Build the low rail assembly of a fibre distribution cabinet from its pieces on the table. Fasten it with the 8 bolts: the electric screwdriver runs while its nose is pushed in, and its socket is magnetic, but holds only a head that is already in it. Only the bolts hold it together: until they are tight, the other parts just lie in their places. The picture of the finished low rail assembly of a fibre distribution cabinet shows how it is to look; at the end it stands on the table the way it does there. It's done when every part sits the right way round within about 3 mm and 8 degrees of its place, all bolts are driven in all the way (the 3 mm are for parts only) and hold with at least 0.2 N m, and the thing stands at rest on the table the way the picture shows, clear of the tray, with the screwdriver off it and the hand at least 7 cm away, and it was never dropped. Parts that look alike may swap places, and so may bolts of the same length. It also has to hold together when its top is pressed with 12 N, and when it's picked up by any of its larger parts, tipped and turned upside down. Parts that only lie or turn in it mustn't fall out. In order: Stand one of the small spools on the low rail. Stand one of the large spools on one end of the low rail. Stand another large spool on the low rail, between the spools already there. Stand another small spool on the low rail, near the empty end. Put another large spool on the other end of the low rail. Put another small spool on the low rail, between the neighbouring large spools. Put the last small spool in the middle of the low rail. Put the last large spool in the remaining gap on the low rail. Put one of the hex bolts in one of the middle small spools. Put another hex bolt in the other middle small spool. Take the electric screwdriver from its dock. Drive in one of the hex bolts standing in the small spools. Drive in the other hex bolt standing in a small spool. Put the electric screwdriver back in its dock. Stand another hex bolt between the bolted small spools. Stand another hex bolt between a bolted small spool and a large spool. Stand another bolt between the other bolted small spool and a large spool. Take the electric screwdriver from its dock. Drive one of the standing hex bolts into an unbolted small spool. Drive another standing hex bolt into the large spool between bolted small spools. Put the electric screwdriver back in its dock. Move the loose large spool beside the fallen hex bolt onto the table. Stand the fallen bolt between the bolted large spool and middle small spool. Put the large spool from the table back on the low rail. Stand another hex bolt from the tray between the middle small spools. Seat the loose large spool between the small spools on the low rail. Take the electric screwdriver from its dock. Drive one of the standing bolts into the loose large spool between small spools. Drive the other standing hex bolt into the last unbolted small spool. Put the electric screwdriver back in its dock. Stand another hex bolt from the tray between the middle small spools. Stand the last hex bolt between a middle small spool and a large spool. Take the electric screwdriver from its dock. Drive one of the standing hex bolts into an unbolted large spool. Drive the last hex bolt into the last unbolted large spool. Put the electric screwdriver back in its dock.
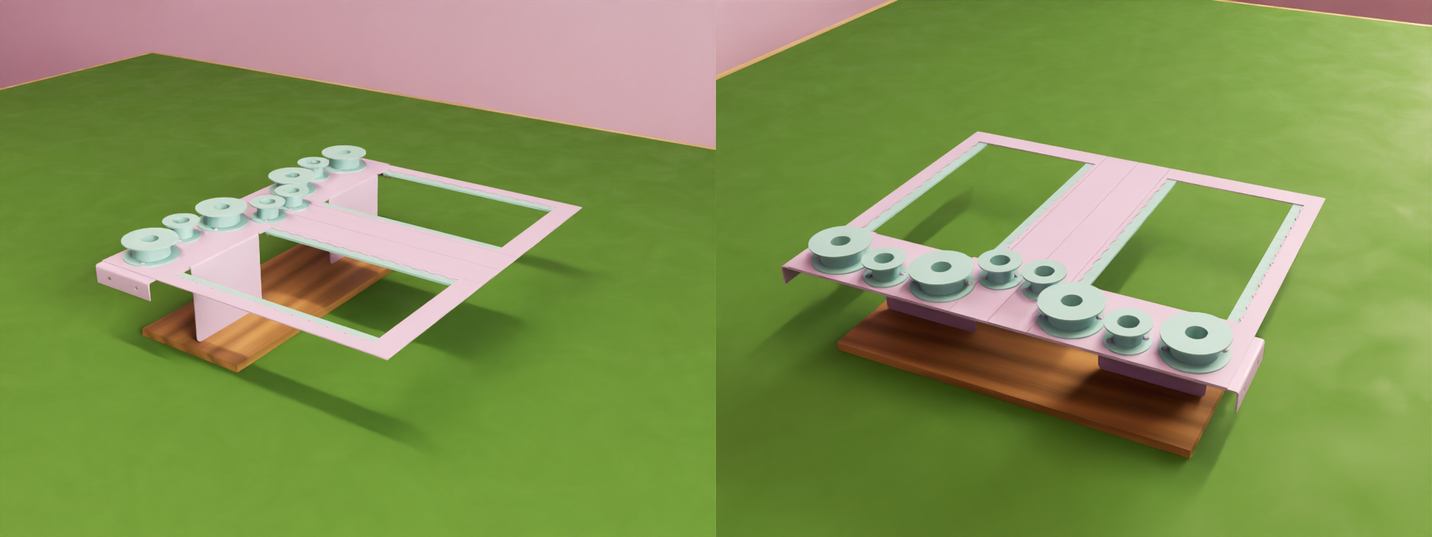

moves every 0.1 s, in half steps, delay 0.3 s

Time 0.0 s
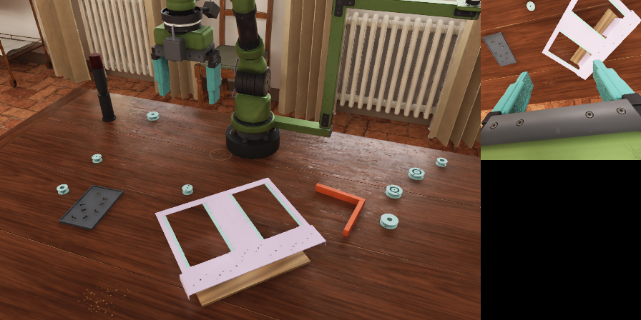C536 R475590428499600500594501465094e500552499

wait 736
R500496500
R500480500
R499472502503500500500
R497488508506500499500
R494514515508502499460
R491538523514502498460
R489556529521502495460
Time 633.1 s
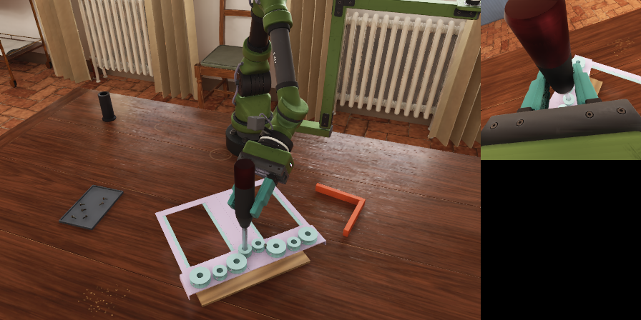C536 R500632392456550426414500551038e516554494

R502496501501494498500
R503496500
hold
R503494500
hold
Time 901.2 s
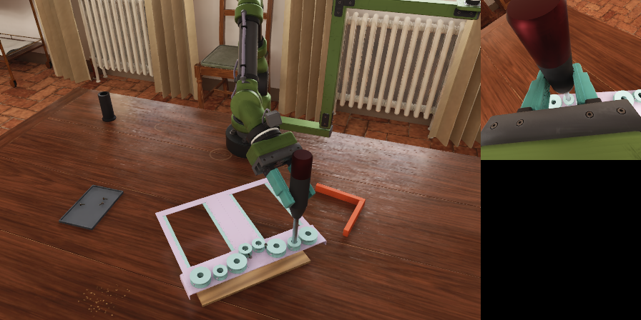C536 R528630397544552426414500449038e506551499

R500506500
R500508500
hold
hold
hold
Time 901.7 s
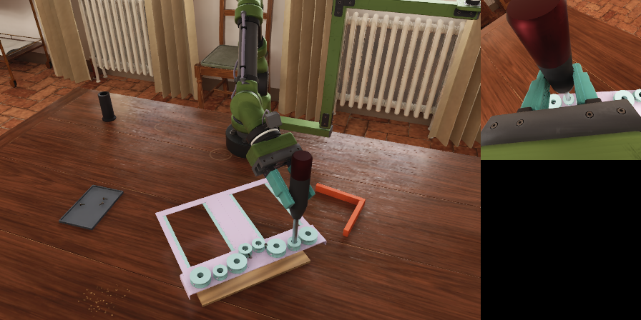C536 R528631397544552426414500449038e506551499

R500508500
hold
hold
hold
hold
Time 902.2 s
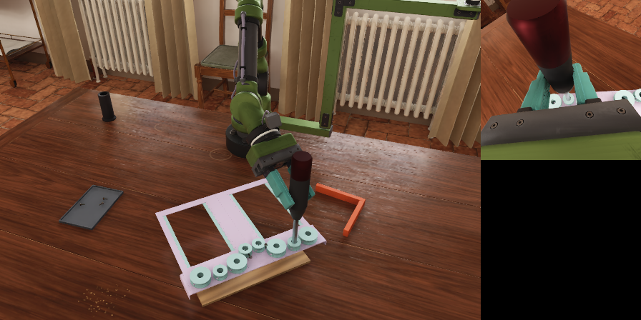C536 R528631397544552426414500449038e506552499

hold
hold
R500508500
hold
R500506500
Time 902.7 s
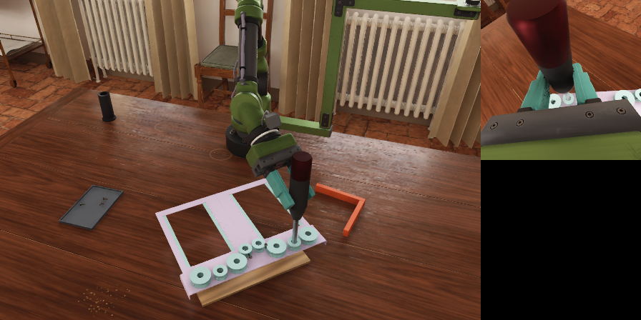C536 R528631397544551426414500449038e506552499

hold
hold
hold
R500508500
hold
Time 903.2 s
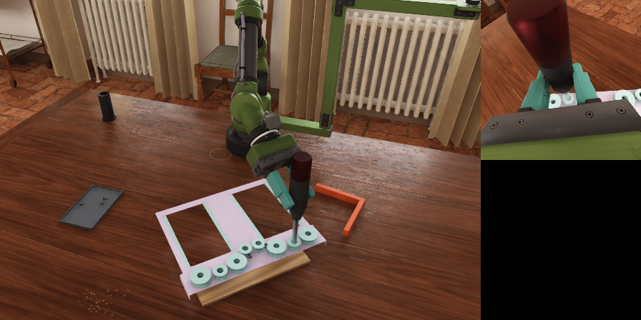C536 R528631397544551426414500449038e506552498

hold
hold
hold
hold
R500508500
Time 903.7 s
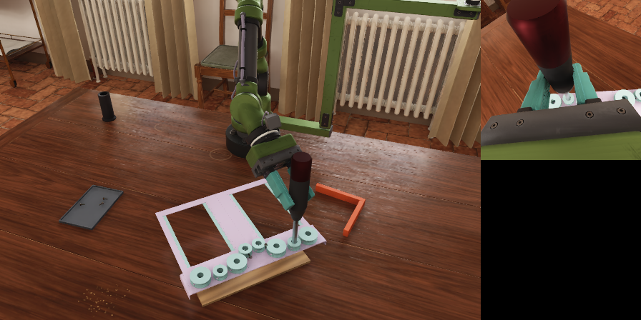C536 R528631397544551426414500449038e506552498

hold
hold
hold
hold
R500508500
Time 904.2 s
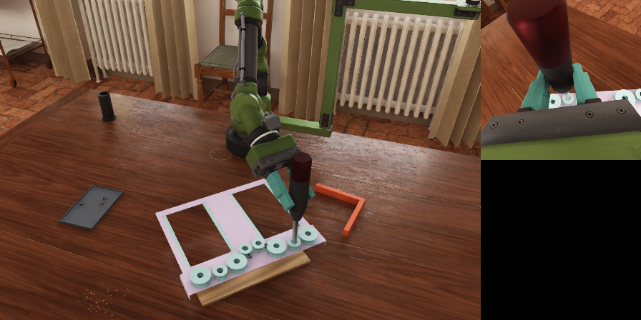C536 R528632397544551426414500449038e506552498

hold
hold
hold
R500508500
hold
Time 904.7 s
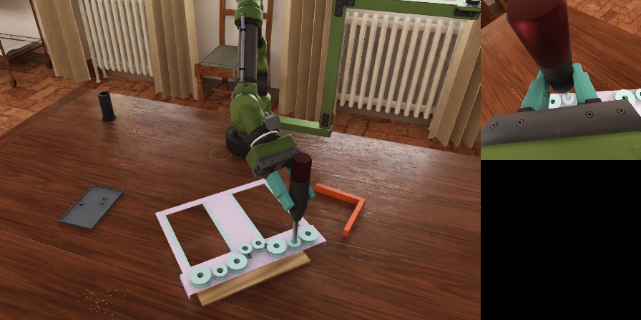C536 R528632397544551427415499448038e506552498

hold
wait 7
R500502500502496501500
R502494501502494501500
R502494501500494500500
R502496501500494500500
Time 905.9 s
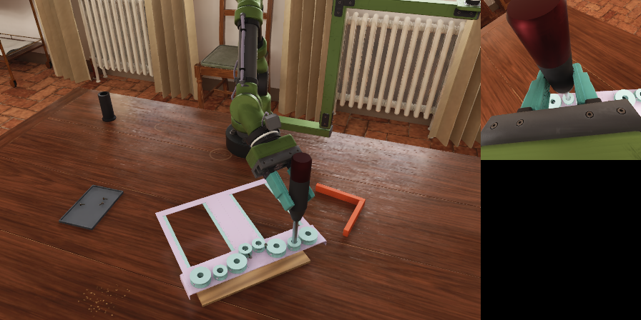C536 R528632397544551426414500449038e506552498

R501494498
R501494498500498500500
R501492498
R501490498
hold
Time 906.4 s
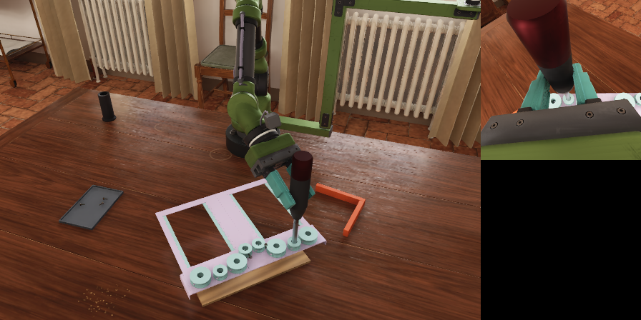C536 R528631397547552429417499444038e505552498

R500494500
R498494499
R498494499
hold
R500496500
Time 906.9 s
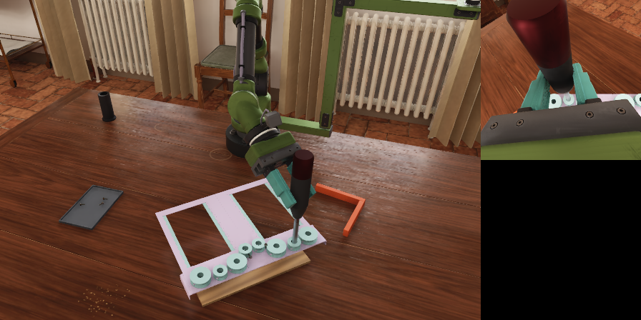C536 R528630396547552429417499444038e506552498

hold
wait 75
R498490499
R498480499
R491476499
R480482498500502500500
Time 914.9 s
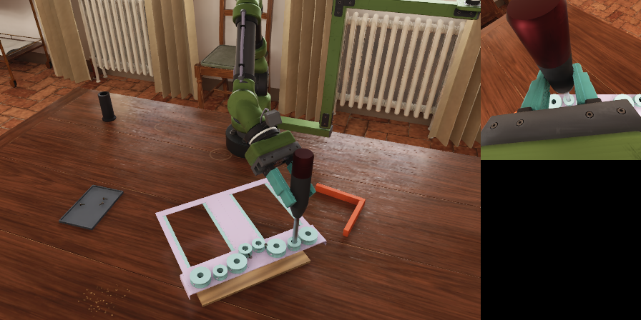C536 R528629396547552429417499444038e506552498

R466488496500504500500
R457494492500504500500
R452498491500504500500
R454500492498504499500
R466502496498504499500
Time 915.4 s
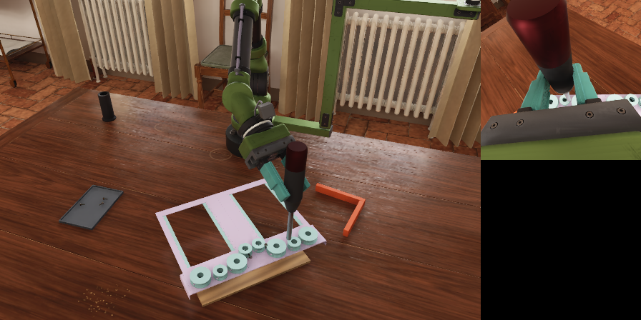C536 R525625396547552429417499445038e505551501

R478504497500504500500
R491504499
R496504499
R499502502
hold
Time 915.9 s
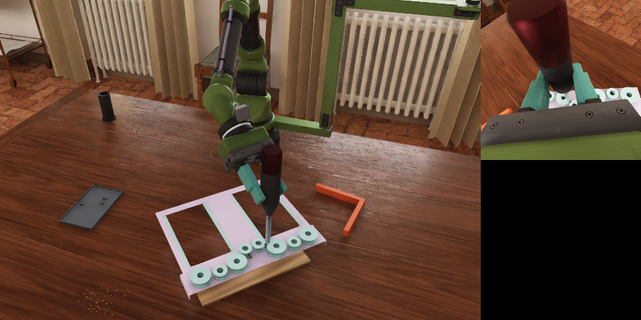C536 R514626394544552427414499448038e503552499

hold
hold
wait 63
R500502500
R499504502
R499504502
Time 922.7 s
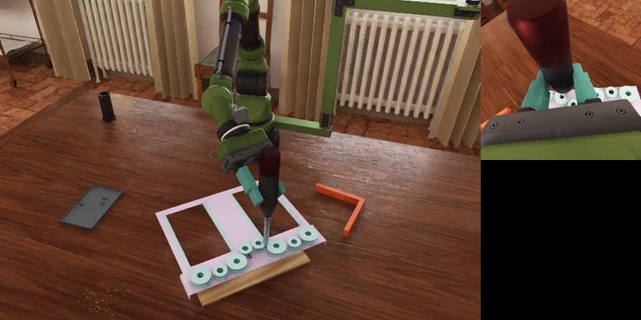C536 R513626394544552427414499448038e503552498

R499502502
hold
hold
R500500500
hold
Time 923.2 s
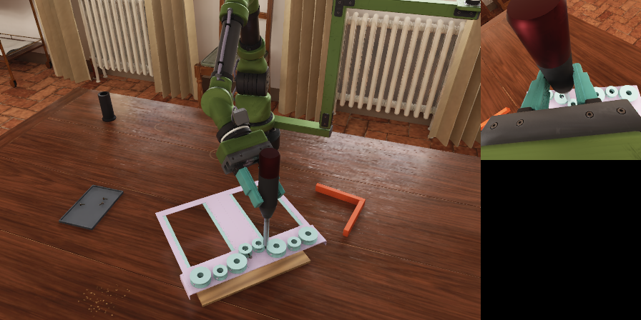C536 R513627394544552427414499448038e503552498

hold
hold
hold
hold
hold
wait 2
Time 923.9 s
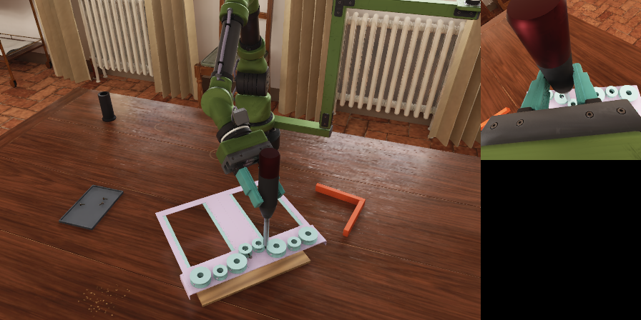C536 R513627394544552427414499448038e503552498

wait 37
R500496500
R500498500
R500500500
R500500500
R500500500
hold
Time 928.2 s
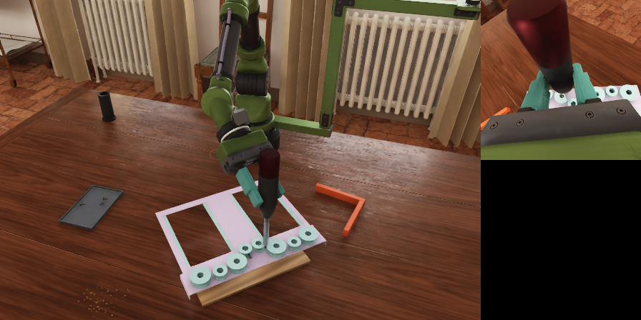C536 R513628394544552427414499448038e503552498

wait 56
R502504501
R502508501
R502508501
R500508500
hold
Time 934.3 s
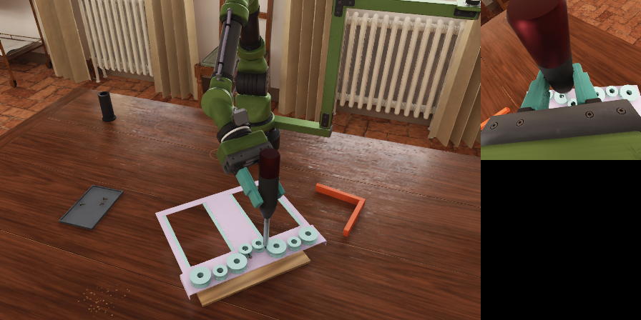C536 R513628394544552426414499448038e503552498

hold
hold
hold
R499502502
hold
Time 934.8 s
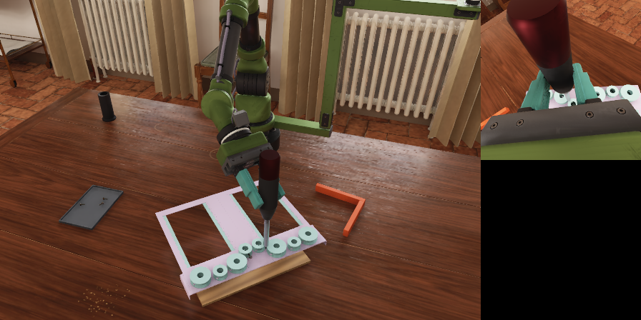C536 R513628394544551426414499448038e503552497

R500502500
R500502500
hold
hold
hold
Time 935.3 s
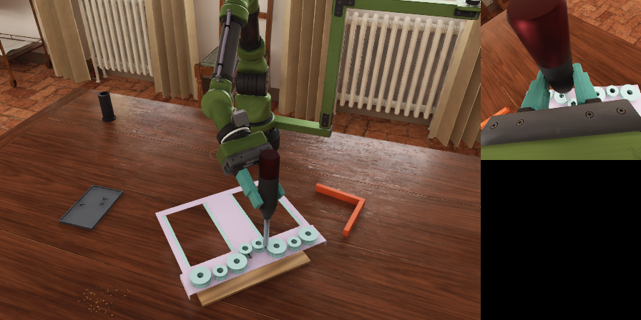C536 R513628394544552426414499448038e503552497

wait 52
R498498499
R497494498
R498494496
R496492495
R499492494
R499492494
R499490494
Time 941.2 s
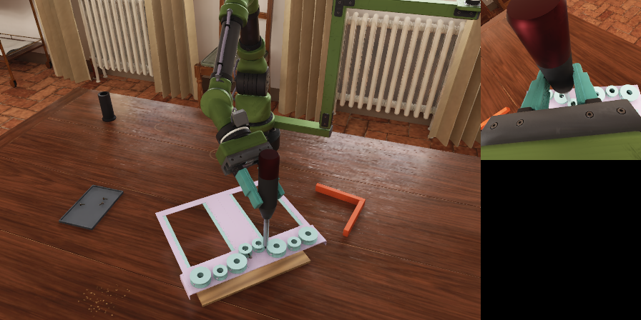C536 R513628394544552427414500448038e503552497

R499488494
R502486497
R506484499
R513488502
R521494505
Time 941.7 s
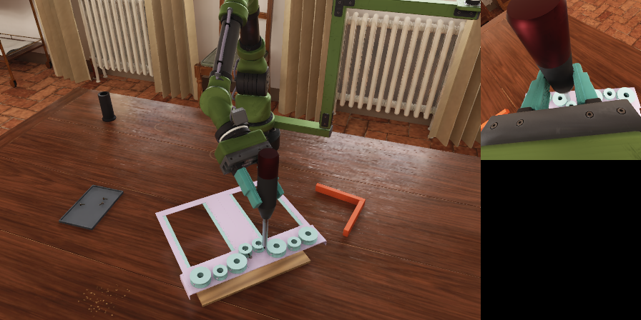C536 R513626392544552427414499448038e503552497

R521500508
R520504507
R512508504
R506512502
R503510500
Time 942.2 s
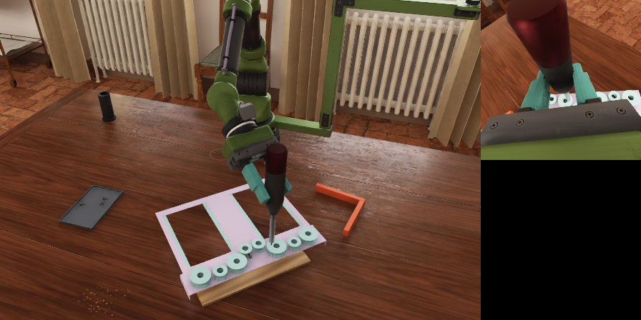C536 R517624393544552427414499448038e504552499

R503504500
hold
hold
hold
hold
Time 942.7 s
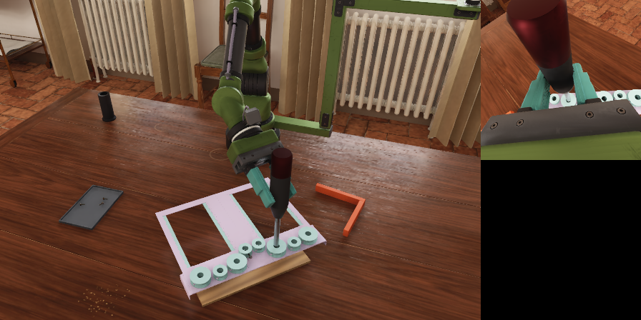C536 R519627393544552427414499448038e504552498

hold
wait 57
R499500502
R499502502
R500504503
R502504501
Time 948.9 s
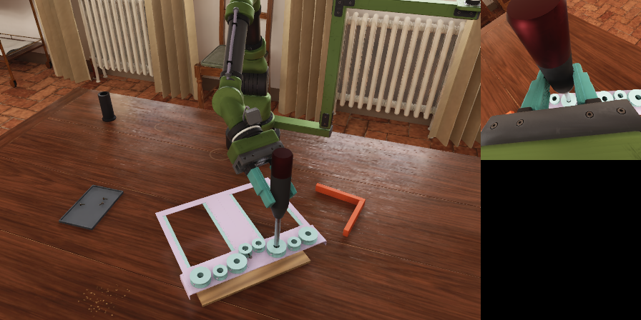C536 R519627393544552427414499448038e504552498

R500504500
R500504500
R500506500
R500506500
R500506500
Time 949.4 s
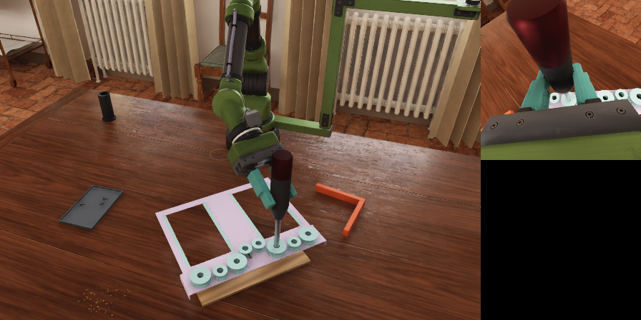C536 R519628394544552427414499448038e504552498

R499504502
R499506502
hold
R500504500
hold
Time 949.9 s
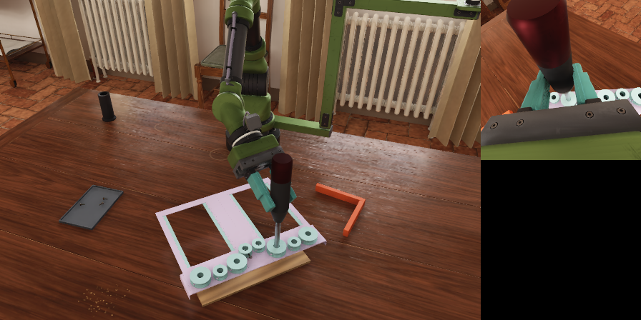C536 R519630394544552427414499448038e504552497

hold
hold
R500502500
hold
R500504500
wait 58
R500504500
R500506500
R500508500
hold
R500508500
hold
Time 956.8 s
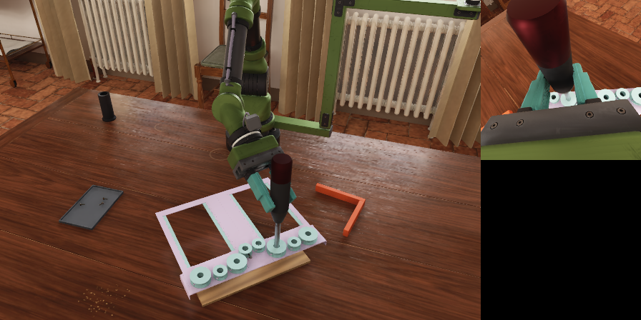C536 R519630394544552427414499448038e504552496

R500508500
hold
R500508500
hold
R500508500
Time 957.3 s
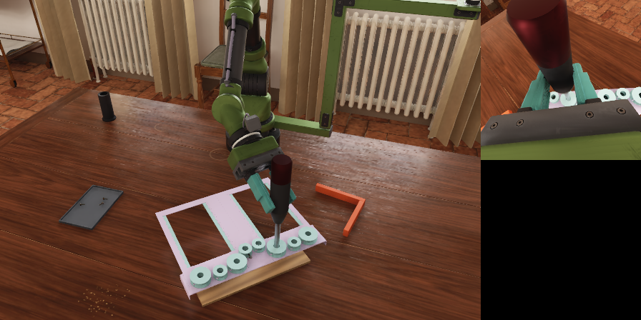C536 R519631394544552427414499448038e504553496

hold
R500508500
hold
R500508500
hold
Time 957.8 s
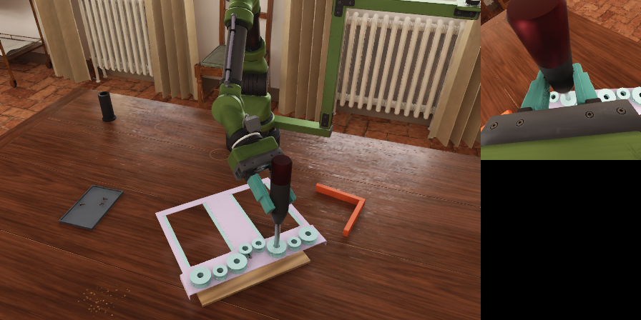C536 R519631394544552427414499448038e503553496

R500510500
hold
hold
hold
hold
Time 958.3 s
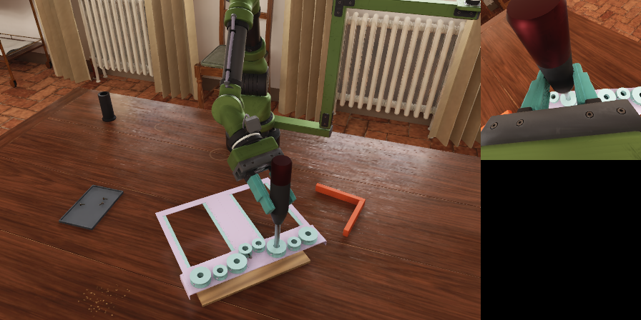C536 R519631394544552426414499448038e503553496

hold
hold
hold
R500510500
hold
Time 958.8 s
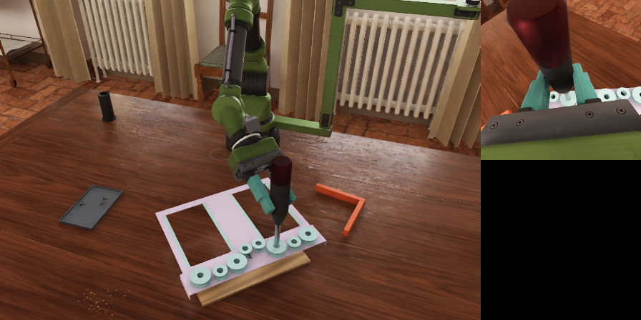C536 R519631394544552426414499448038e503553496

hold
hold
hold
hold
hold
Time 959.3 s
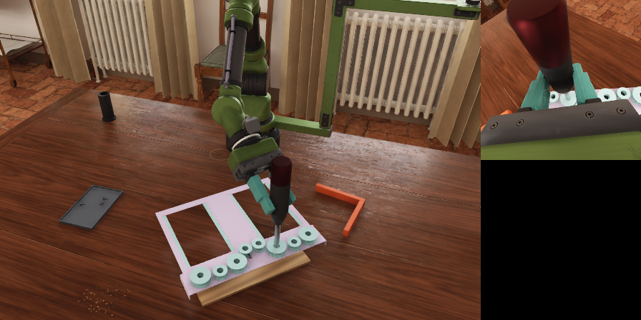C536 R519632394544552426414499448038e503553495

R500510500
hold
hold
hold
hold
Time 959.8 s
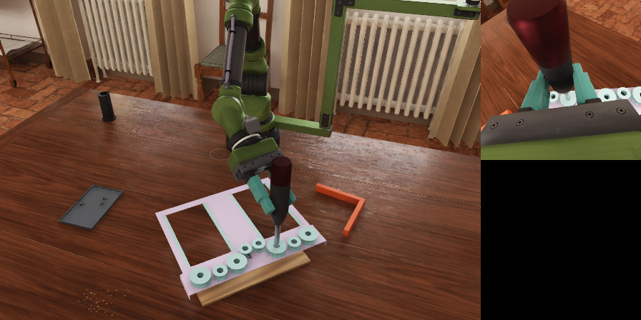C536 R519632394544552426414499448038e503553495

hold
hold
hold
hold
hold
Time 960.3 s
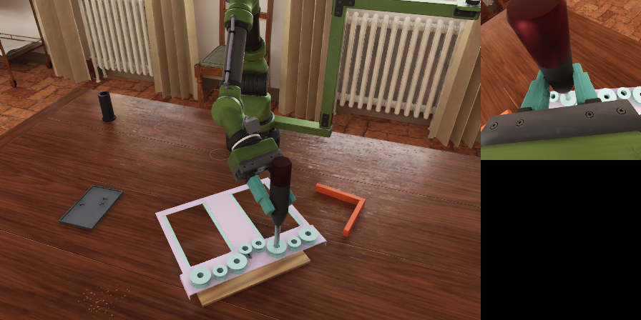C536 R519632394544551426414500448038e503553495

hold
hold
hold
hold
hold
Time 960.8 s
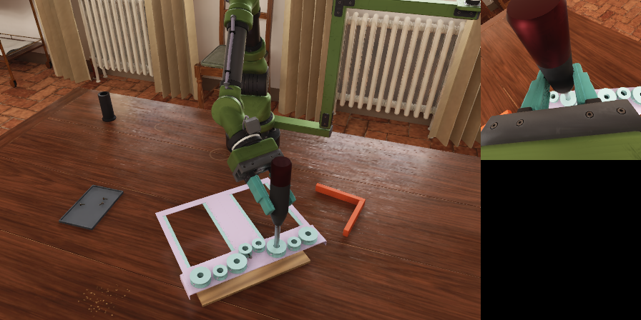C536 R519632394544551426414499448038e503553495

hold
R500504500502498501500
R500496500502496501500
R500496500500494500500
R500498500500494500500
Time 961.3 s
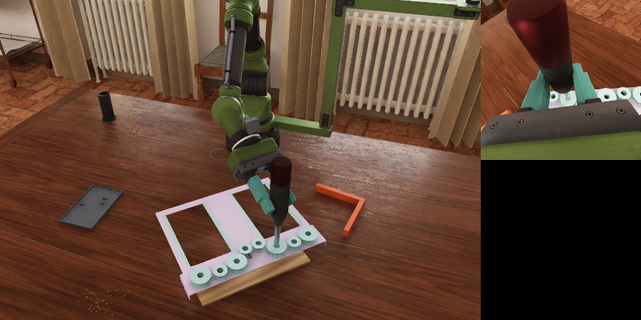C536 R519632394544551426414499448038e503553495

R500498500500496500500
R500496500500498500500
hold
R501494498
hold
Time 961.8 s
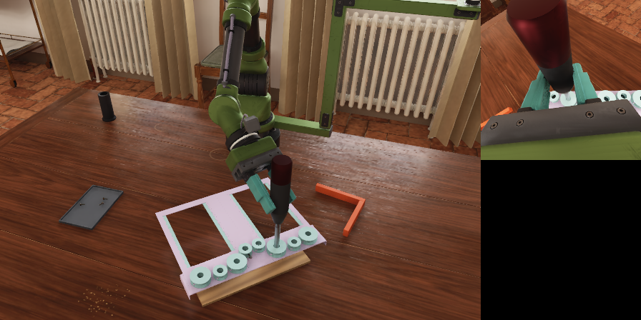C536 R519631394547552429417499444038e503553495

R501492498
R500490500
hold
R499496502
hold
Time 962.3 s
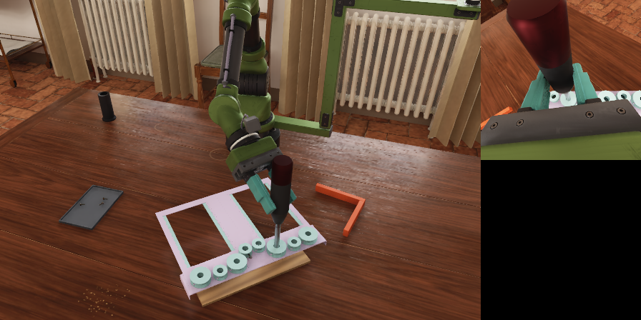C536 R519631393547553429417499444038e503553495

hold
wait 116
R500496500
R498480499
R497460500
R487458505500506500500
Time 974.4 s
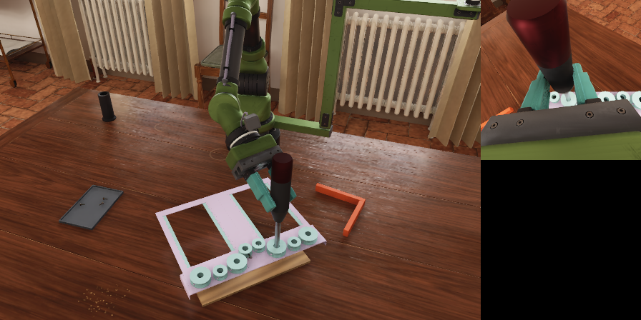C536 R519630394547552429417499444038e503553496

R472468509500512500500
R449480518498516499500
R426488526498522499500
R412494536500526500500
R403494542500528500500
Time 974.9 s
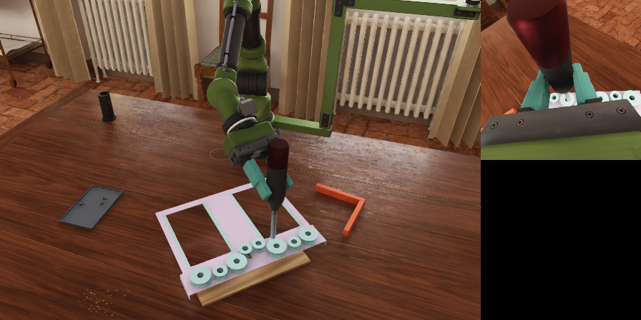C536 R516622395544552427415499448038e504551501

R401494548500530500500
R400492552500530500500
R402494556500530500500
R404496557500530500500
R407496560500530500500
